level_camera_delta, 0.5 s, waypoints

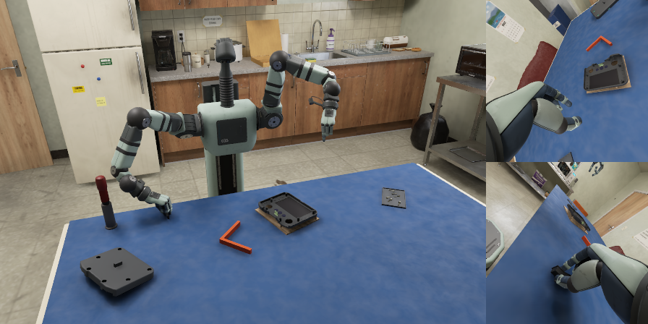R -340 839 1239, 22 97 5, 97 -22 -10, 2, tips 13 28 104, 14 47 105, 6 37 59, -8 34 53. L 324 577 1382, 0 100 1, 25 -1 97, 13, tips 13 -21 104, 13 -58 105, 6 -37 62, -8 -34 55. Base. Camera 1615, -1 44 90, 100 3 0

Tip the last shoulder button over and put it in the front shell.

R501499500500500500498t501511497i502489496m500500495r500500496 L500500500500500500501t500500500i500500500m500500500r500500500 B500500500
